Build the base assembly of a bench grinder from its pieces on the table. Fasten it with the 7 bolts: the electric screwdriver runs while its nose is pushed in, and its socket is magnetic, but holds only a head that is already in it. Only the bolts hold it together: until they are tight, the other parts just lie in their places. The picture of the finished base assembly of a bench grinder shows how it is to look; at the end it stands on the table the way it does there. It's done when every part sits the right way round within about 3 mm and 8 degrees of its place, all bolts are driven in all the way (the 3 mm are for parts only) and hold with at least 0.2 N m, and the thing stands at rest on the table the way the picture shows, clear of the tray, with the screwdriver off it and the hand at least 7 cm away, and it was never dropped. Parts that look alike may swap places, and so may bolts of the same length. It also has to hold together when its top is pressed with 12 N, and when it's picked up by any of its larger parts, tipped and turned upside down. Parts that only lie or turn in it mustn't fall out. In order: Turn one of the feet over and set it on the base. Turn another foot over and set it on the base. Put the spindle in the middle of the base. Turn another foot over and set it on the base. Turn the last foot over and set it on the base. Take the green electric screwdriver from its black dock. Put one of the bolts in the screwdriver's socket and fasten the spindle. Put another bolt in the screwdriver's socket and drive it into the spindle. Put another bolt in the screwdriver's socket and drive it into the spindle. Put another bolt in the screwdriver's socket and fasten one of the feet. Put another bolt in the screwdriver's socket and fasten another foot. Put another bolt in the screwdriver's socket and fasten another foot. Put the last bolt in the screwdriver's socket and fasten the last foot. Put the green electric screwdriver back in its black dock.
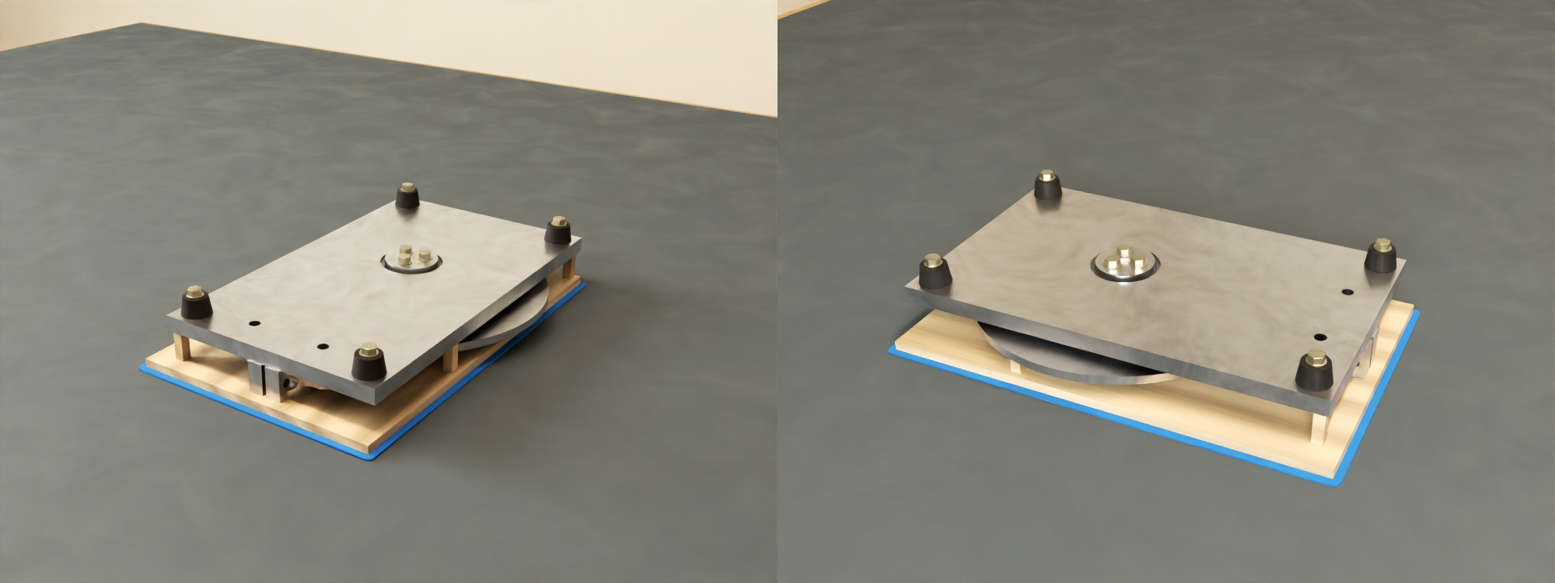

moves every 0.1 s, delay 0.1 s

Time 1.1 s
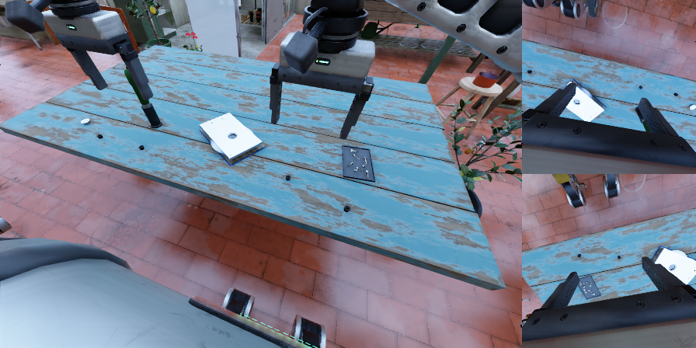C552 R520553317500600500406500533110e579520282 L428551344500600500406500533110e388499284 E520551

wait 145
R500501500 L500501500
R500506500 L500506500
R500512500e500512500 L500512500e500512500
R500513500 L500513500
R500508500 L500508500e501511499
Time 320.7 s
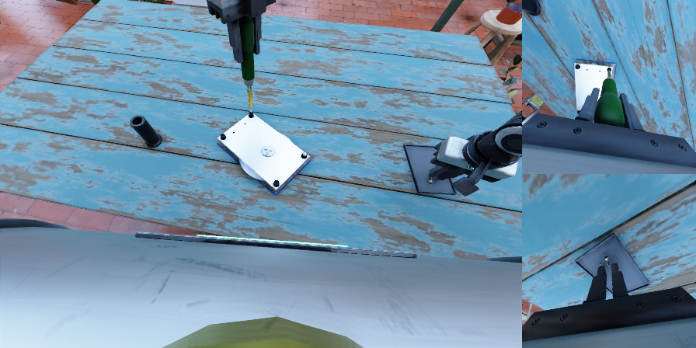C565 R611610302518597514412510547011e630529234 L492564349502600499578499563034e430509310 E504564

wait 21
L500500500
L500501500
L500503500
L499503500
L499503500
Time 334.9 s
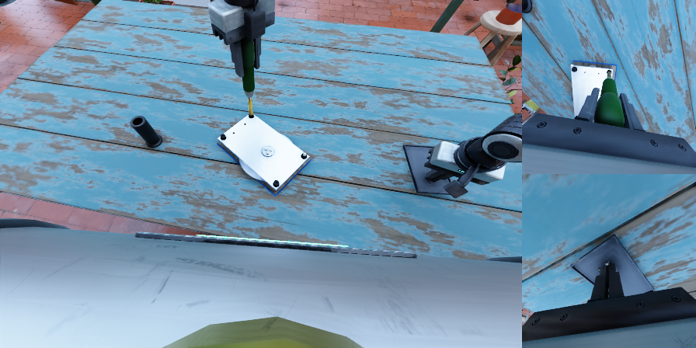C565 R612615302518597514412510547003e629530235 L491572349502600499578499562034e430512311 E504564

R487468497501506506500 L503467496499513494500
R474466501502510510500 L506456489499522489500
R462469508502514514500 L509455482500529486500e483488494
R455472512501516516500 L510455478501532484500
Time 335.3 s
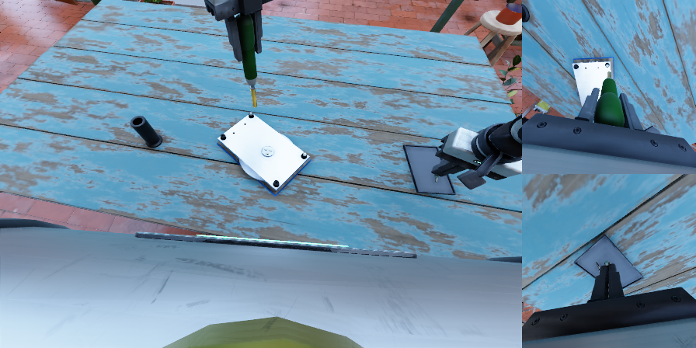C565 R603602302509599515418499557003e630526233 L493558346513599497591489541034e424508309 E504564

R452474513501517518500 L511459474503531484500
R451475514500519520500 L510471472503524487500
R451475515499520521500 L508481474502516491500
R451477515497521522500 L506490482501509495500
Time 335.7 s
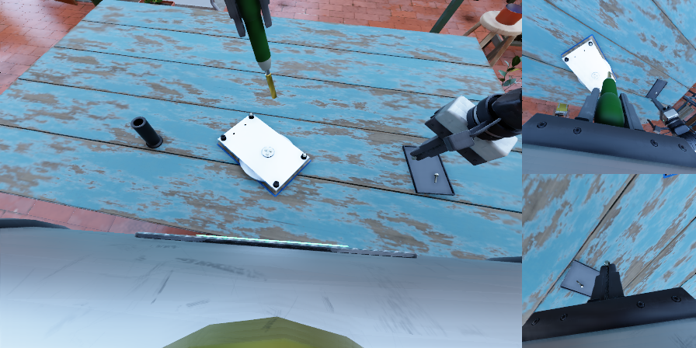C565 R585592307489598516436481574003e629529238 L497544336530595492595470504034e419508307 E504564

R451479516496521522500 L503495491501504498500
R449481516494520522500
R447484515492520523500 L500499499
R446486516492519522500 Le500497499
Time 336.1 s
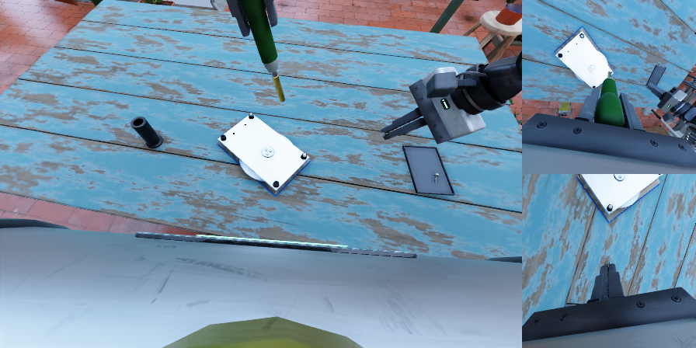C565 R563582314463591517470471591003e627535247 L499541331533594491594466496034e417508306 E504564

R447489516491517521500e489515527 L500499500
R447490516490516520500 L500499500499500499500
R447492515490515519500 L500499500
R447495514490512518500 L500499500500500500500
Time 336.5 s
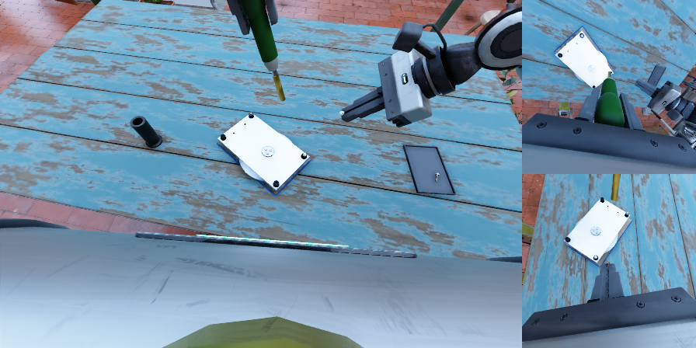C565 R540576321440578518504481598003e622541259 L499541331534594490594466496034e417507306 E504564

R450500513491510515500 L500499500
R458509511493508511500
R468515509496505508500
R482513505498502504500
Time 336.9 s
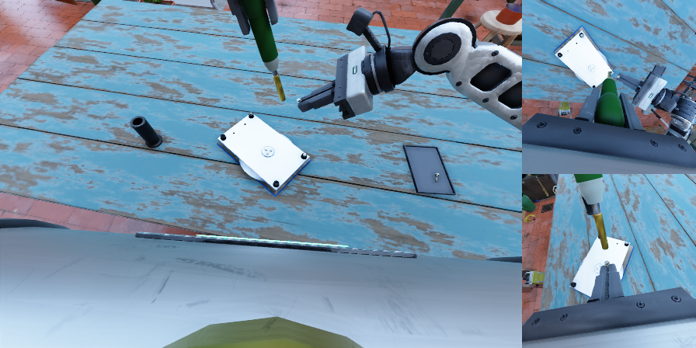C565 R518577326427566518522498598003e613550270 L499541331534594490594466496034e418507306 E504564

R492508502
hold
R500500500
hold
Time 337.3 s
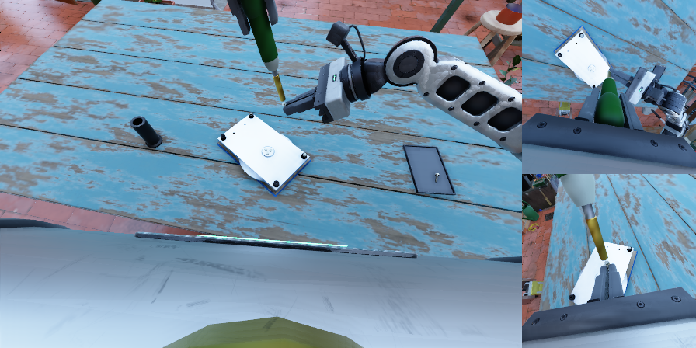C565 R513580328425563518524501597003e610554272 L499541331534594490594466496034e417507306 E504564

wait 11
L500500500
L501501500
L502503500
L502504499
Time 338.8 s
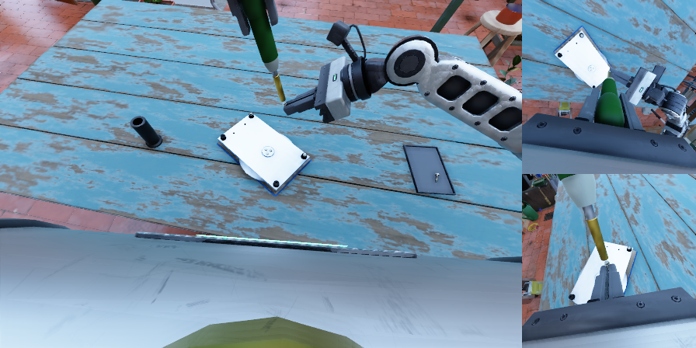C565 R513580328425563518524500597003e610554272 L499541331534594491594466496034e418508306 E504564

L502504499
L502503500
L502503500498493500500
L501502500493481501500
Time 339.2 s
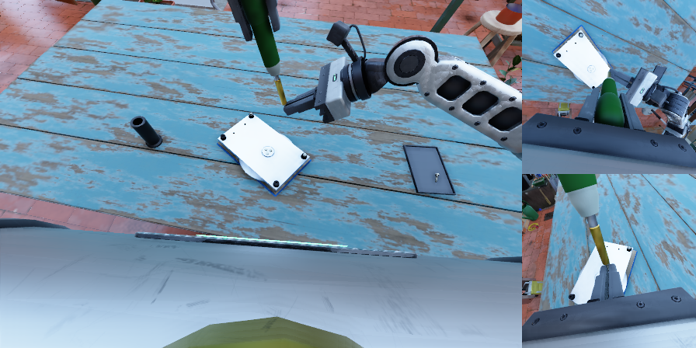C565 R513580328425564518524500597003e610554272 L500543331534594491594466497034e418509306 E504564

L500501500490472502500e498494498
L500500500489469503500
L500501499489469503500
L501501499489469503500e499494498
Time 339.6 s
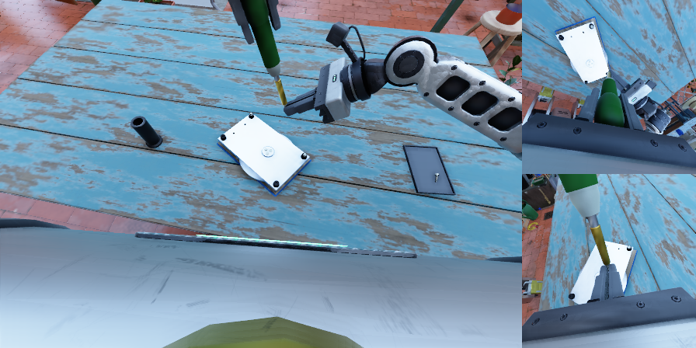C565 R513581328425564518524500597003e610554272 L500543331534594491587472540034e417506306 E504564

L501501499489469502500
L501501500489469502500
L500500500489469503500e500493497
Re502498500 L500499500489469503500
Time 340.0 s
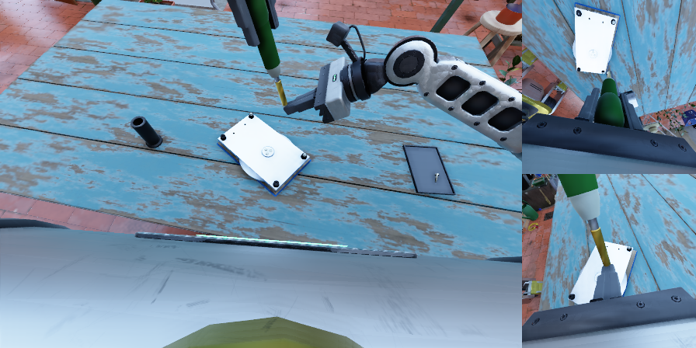C565 R513580328425563518524500597000e610554272 L500544331535593491564483575034e417505305 E504564

L500499500490472502500
L500499500492479501500
L500500500496490501500
L500499500501503500500
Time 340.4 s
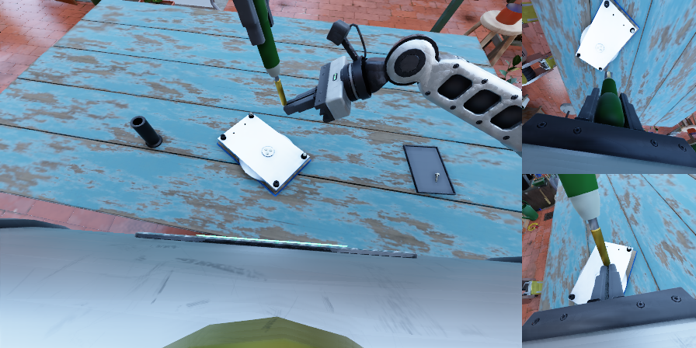C565 R513580328425563518524500597003e610553272 L500544331535593492529497596034e417502304 E504564

L500499499504509499500
hold
L500500500
hold
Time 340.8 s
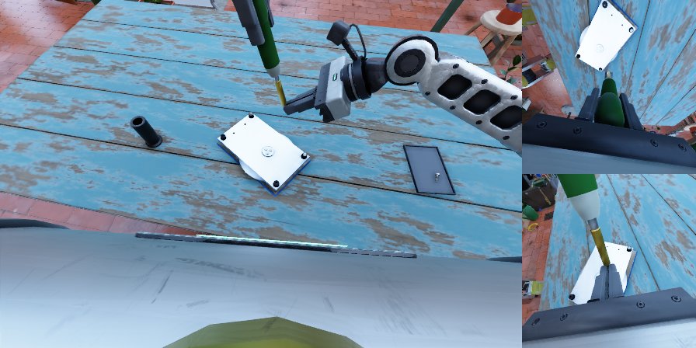C565 R513580328425563518524500597003e610553272 L500544331535594492535495594034e417502304 E504564

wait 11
R500500500500500500515
R500500500500500500510
hold
hold
hold
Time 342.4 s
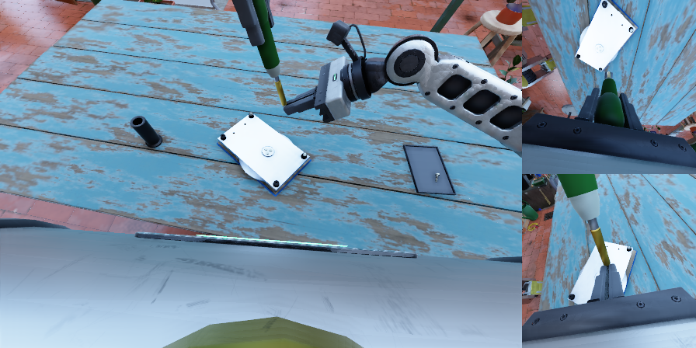C565 R513580328425564518524500597003e610553272 L500544331535593492535495594034e417502304 E504564

hold
hold
hold
hold
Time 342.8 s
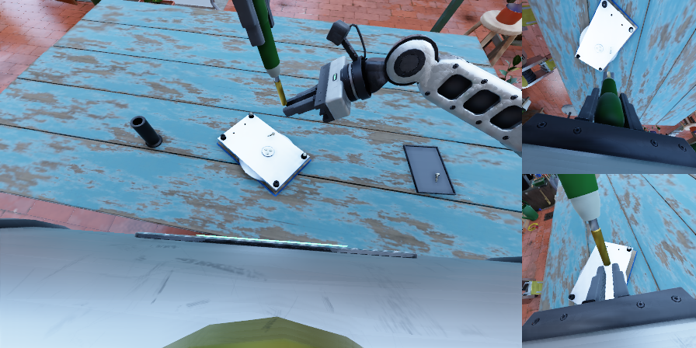C565 R513580328425563518524500597013e610553272 L500544331535593492535495594034e417502304 E504564

R502501499501500500500
R506501498503498499500
R516501496509492495500 L501499498500501500500
R529503492515485491500 L501499495500502500500
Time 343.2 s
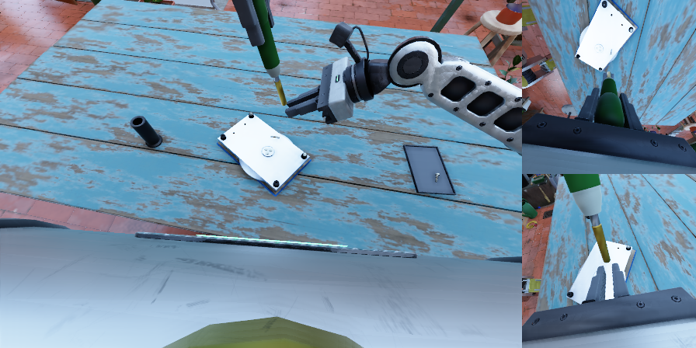C565 R517580327426565518518493598013e612552270 L500544331535593492535495593034e417502304 E504564

R539504489522478488500 L503500487502506501500
R543503488526473486500 L506501477505511503500
R542502489528469485500 L508503467507519505500e507491499
R539503490527467484500 L508506460509527507500
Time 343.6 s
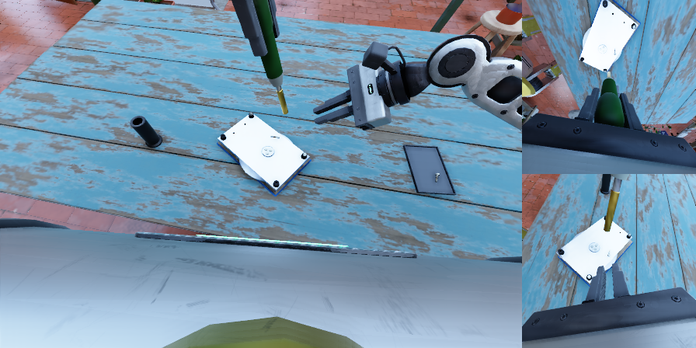C565 R532582323432571517484462591013e618548263 L502544323531595493547492588034e417502304 E504564

R536504491526466484500 L508511457510533509500
R535504491526465485503 L509515457510537510500e524492506
R534505490525464485500 L509519458508537510500
R533505490523463485496 L508522460506535510500
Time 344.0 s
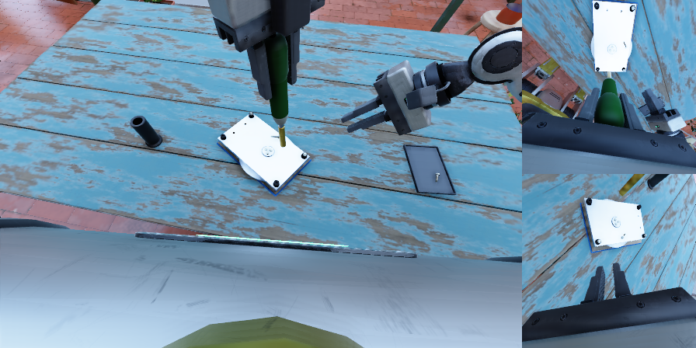C565 R548583319441580515435443550016e624542254 L506550305514599496585490552034e425498306 E504564

R531506491522462485500 L505525470504528508500
R531506493521462486500 L502526483502519506500e519506504
R530506493519461486500 L500522493501511503500
R530505494518460486500 L500513499
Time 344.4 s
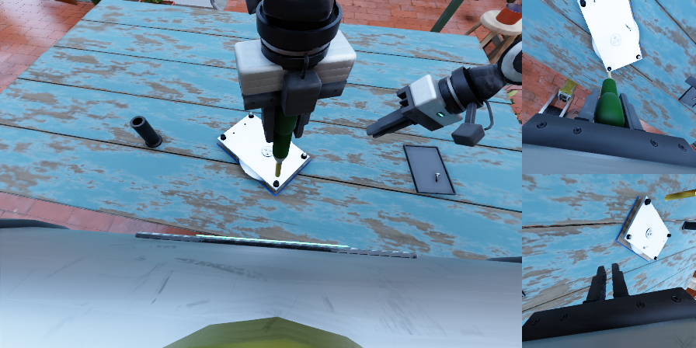C565 R562585315452587512413453487012e626538248 L508561294501600498599499517034e436499308 E504564

R529506494517460487500e503489491 L500505500
R530507493516459487500 L500502500
R530507491515458487500
R530507491513458488500
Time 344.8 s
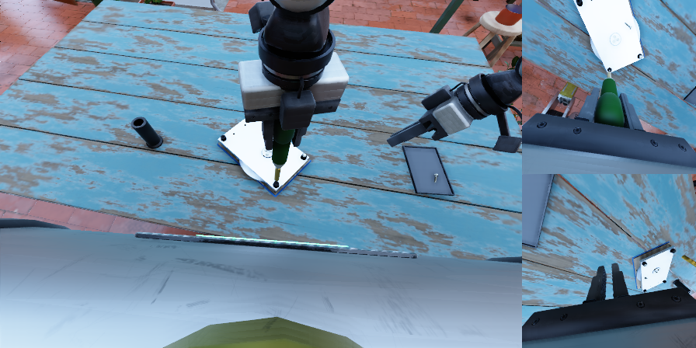C565 R576590312465593508438484423012e628534243 L508565294501600499599499515034e437501309 E504564

R530508492512458488500
R531509492511457488500
R532510491509456489500
R533510491507456489500
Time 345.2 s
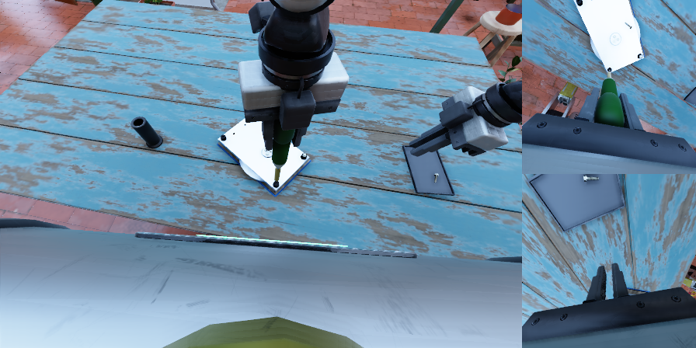C565 R590593308477597505497505400012e629531239 L508565294501600499599499515034e437501309 E504564

R534511491506456489500
R535512491505456490500
R538514490504456491500
R539517490503455491500
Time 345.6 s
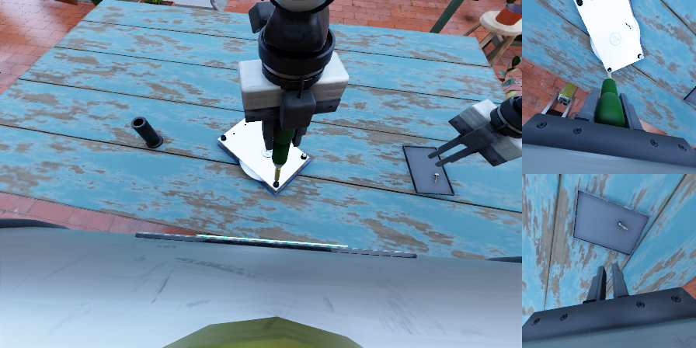C565 R604598305488599502553508415012e629529236 L508565294501600499599499515034e437501309 E504564

R533522491501459491500
R522528494500466493500
R512525497500478496500
R504517499500491498500
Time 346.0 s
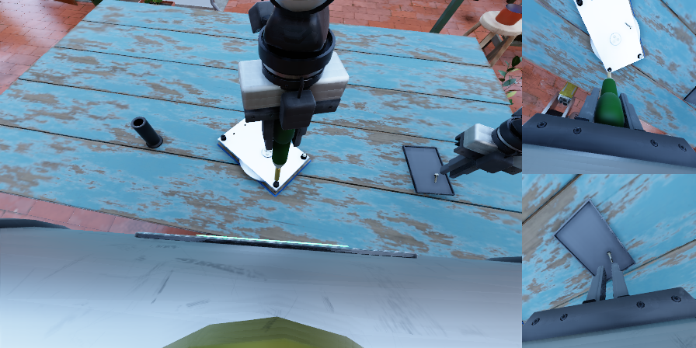C565 R616609301499600500591501458012e629530235 L508565294501600499599499515034e437501309 E504564

R501508500500498499500
hold
hold
hold
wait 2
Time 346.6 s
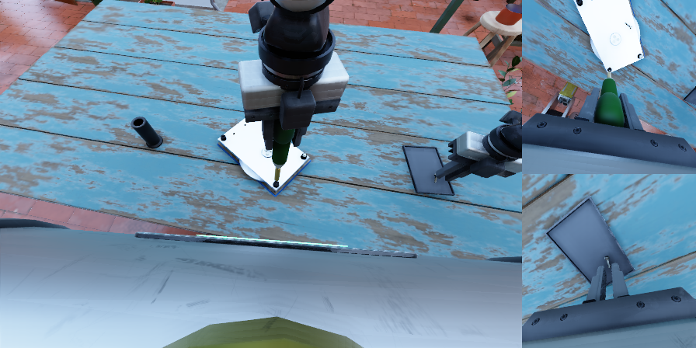C565 R616612301500600500592500460012e629531235 L508565294501600499599499515034e437501309 E504564

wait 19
L501500501
L501501501
L501503501
L501504501
L500504501
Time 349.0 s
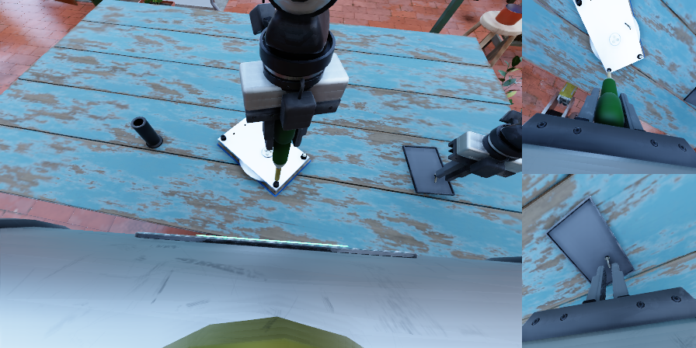C565 R616612301500600500592500460012e629531235 L508566294501600499599499515034e437502309 E504564

L500503500
L500503500
L500504500
L500504500
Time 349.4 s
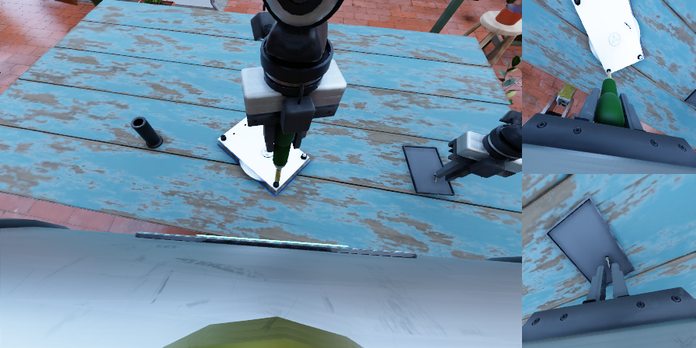C565 R616612301500600500592500460012e629531235 L508568295501600499599499515034e438503310 E504564

L500504500
L501504500
L501503500
L500502500
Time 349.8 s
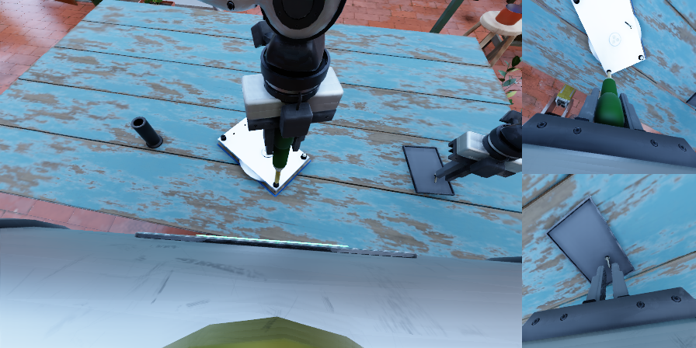C565 R616612301500600500592500460012e629531235 L508570295501600499599499515034e438504310 E504564

L500502500
L500502500
L500502500
hold
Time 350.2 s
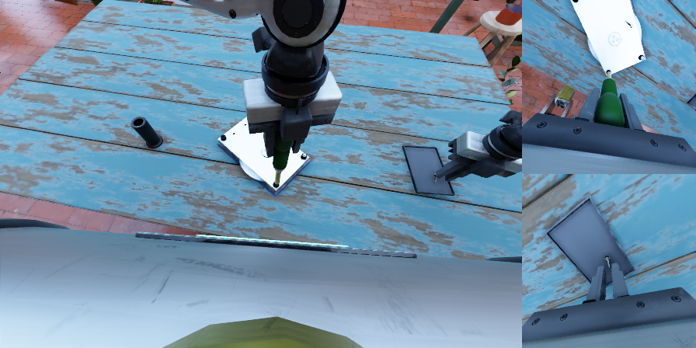C565 R616612301500600500592500460012e629531235 L509572295501600499599499515034e438505310 E504564

L500500500
L500500500
hold
hold
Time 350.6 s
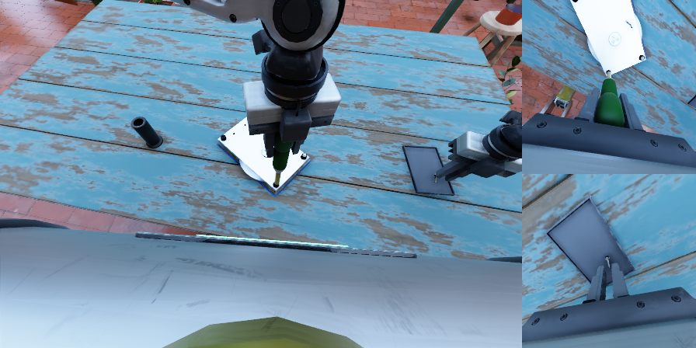C565 R616612301500600500592500460012e629531235 L509572295501600499599499515034e438505310 E504564

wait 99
R500501500 L500498500
R500504500 L500495500
R500507500 L500490500
R500511500 L499480502500501499500
R500513500 L499469506499503496500
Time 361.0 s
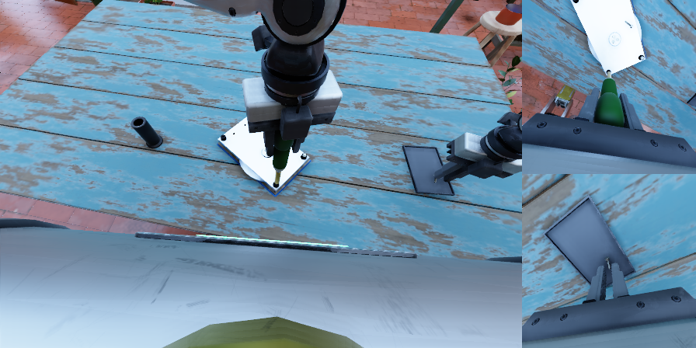C565 R616613301500600500592500460012e629531236 L509570295501600499599499515034e438504310 E504564

R501511500 L496463517498505493500
R500506500 L493462527498506491500
R499503501 L491464534498506489500e470500492
R500501500500500500488 L491467537498507488500
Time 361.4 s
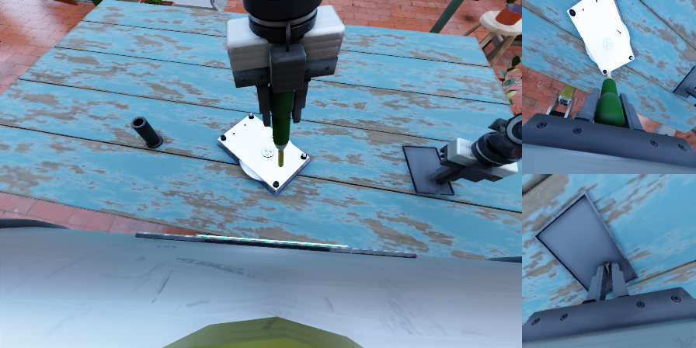C565 R617617301500600500592500460012e629534237 L506554303513599495599488508034e426502307 E504564

L490472542499507488500
L489479545499507489500
L489486543500505491500e489509499
L491491536500504493500
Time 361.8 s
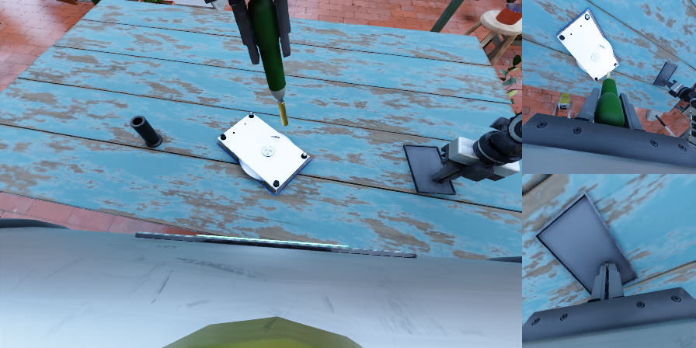C565 R617617302500600500592500460003e629533236 L502543319527596492596473499034e419505306 E504564

L495495524500502496500
L498497513
L500498505
hold
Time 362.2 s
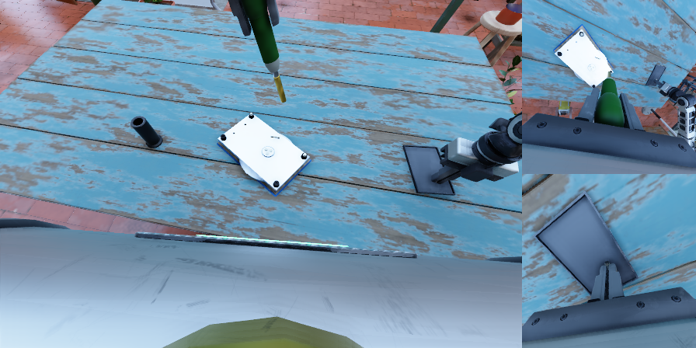C565 R617617301500600500592500460003e629533237 L499541331533594490594466496034e418508306 E504564

hold
L500499500500500499500
hold
hold
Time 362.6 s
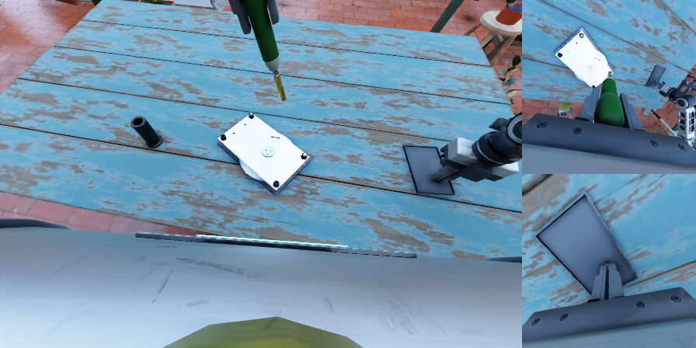C565 R617617302500600500592500460003e629533237 L499541331534594491594466496034e418508306 E504564

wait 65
R500500500
R499497500
R499492500500501500500
R498479501501509502500 L500499499
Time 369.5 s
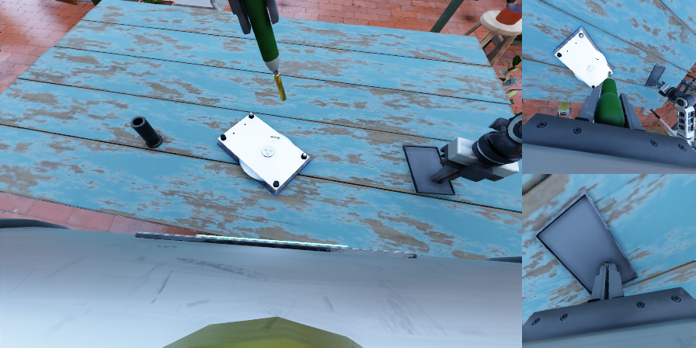C565 R616617301500600500592500460003e629533236 L499541331534594490594466496034e418508306 E504564

R495469502501518504500
R483467505500529507500
R470470508499538510500
R465476510498542511500
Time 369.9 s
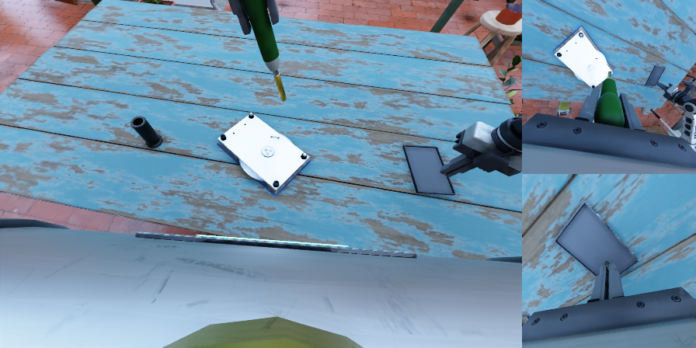C565 R611604303492600502573507432003e629529234 L499541331534594491594466496034e418508306 E504564

R465481510496542512500
R466485509494542512500
R467486509493542512500
R468487508492542513500
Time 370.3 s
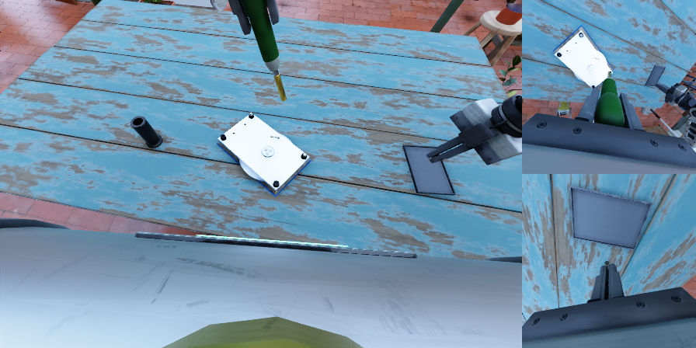C565 R596596307477597505517509402003e629530237 L499541331534594491594466496034e418508306 E504564

R469488507491541513500
R470488506489540513500e500500506
R469488507487540514500
R470488507485540515500
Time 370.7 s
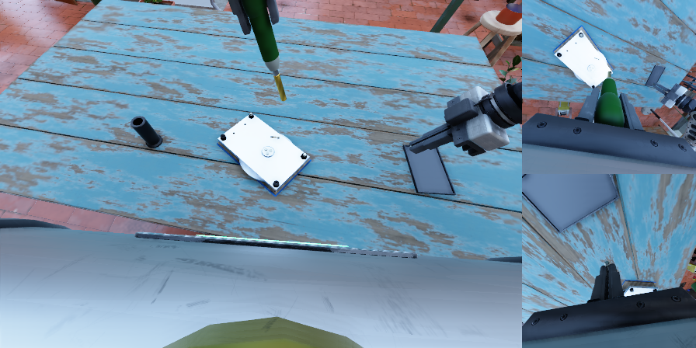C565 R584591310465593509463495407003e629531238 L499540331534594491594466496034e418508306 E504564

R471490506484539515500
R472491507483538515500
R471491507481537515500
R471490507480536516500
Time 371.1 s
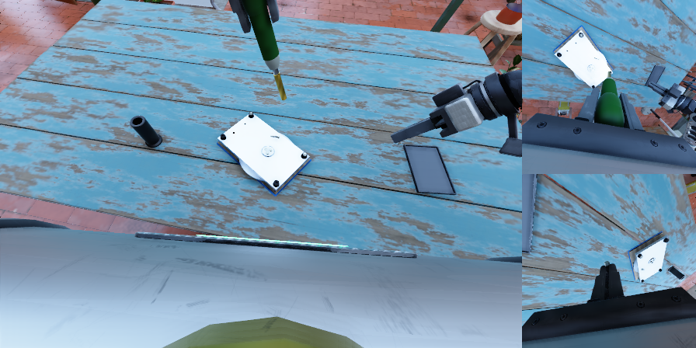C565 R571586313451586512423464447003e629532241 L499540331534594491594466496034e418507306 E504564

R471490507479535516500
R471492507477534516500
R470492508476533517500
R470493508475532517500
